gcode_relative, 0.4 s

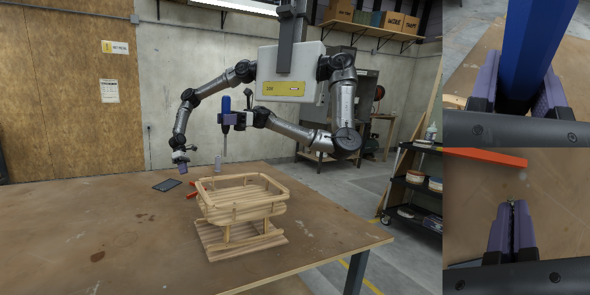R 390 -388 117, 28 50 -82, 91 13 40, 2. L 502 -84 427, 89 -45 -1, -45 -89 0, 32. Base. Camera 1154 319 519, -82 -51 -25, -54 84 3

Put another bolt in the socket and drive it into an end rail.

T1 G91 G1 X-12.8 Y79.6 Z25.4 A20.3 B5.2 C-9.7 S5.6
T2 G91 G1 X-63.5 Y-57.1 Z-11.7 A0.1 B0.0 C-0.5 S20.5
